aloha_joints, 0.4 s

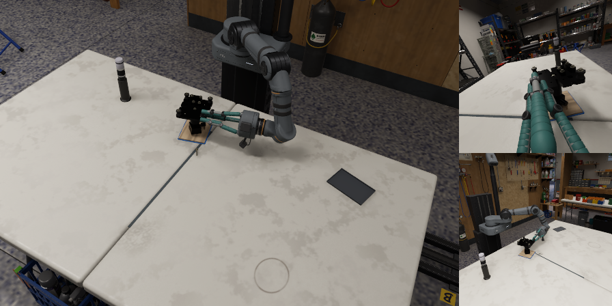R joints -31 -16 77 81 -107 131 84, 540 94 140, 24 -97 4, -85 -19 49, 18. Torso joints 683. Base. Camera 1547 648 1098, -65 -29 -71, -44 90 4
[-0.545, -0.279, 1.340, 1.418, -1.860, 2.289, 1.473, 0.14, 0.683, 0.000, 0.000, 0.000]

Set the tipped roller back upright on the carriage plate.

[-0.545, -0.280, 1.335, 1.422, -1.860, 2.289, 1.474, 0.24, 0.683, 0.000, 0.000, 0.000]
